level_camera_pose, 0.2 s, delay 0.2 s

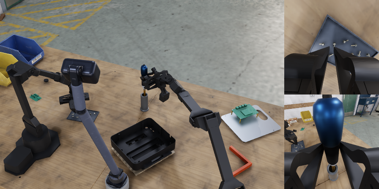R -8 1073 1466, -65 34 68, 72 0 69, 29. L -366 1254 1414, 0 100 0, 98 0 22, 9. Camera 1282, -1 63 78, 100 2 0
R498768616435534568572500569029 L408814604500600500598500522009

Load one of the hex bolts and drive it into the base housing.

R498766616435534568572500569025 L408813604500600500598500522009
